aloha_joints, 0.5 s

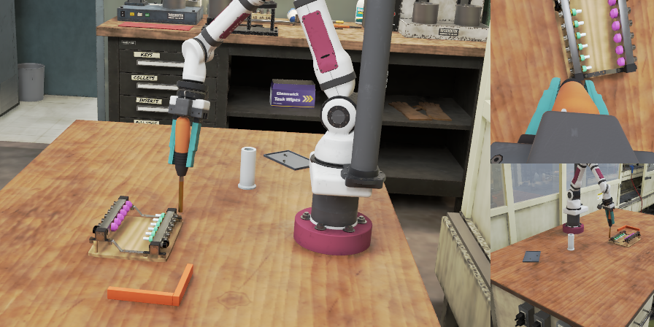R joints 17 17 119 10 53 -120, 342 -27 153, 9 28 -95, 95 -31 0, 32. Camera 150 1472 652, 3 -95 -31, -100 -5 5
[0.292, 0.305, 2.075, 0.179, 0.931, -2.095, 0.40]

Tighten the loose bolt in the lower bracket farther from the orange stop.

[0.291, 0.335, 2.084, 0.207, 0.888, -2.105, 0.00]
